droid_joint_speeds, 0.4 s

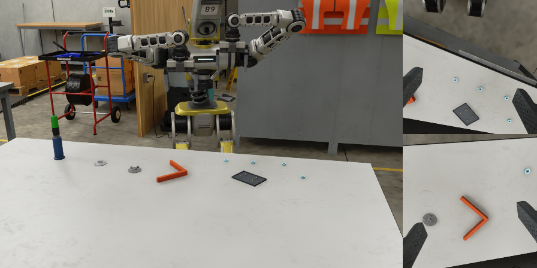R joints 111 39 -90 110 -70 97 -100, 382 -130 317, 1 0 -100, 14 99 0, 110. L joints 137 38 -95 125 -46 89 -103, 260 103 374, 1 -1 -100, 14 99 -1, 110. Torso joints 402. Base. Camera 2047 -203 697, -94 9 -33, 10 100 -1

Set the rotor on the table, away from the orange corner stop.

[-0.02, -0.10, 0.01, -0.07, -0.01, -0.01, -0.04, 0.00, 0.02, 0.07, -0.01, 0.05, 0.01, 0.02, 0.06, 0.00, 0.000, 0.008, 0.000, -0.462]
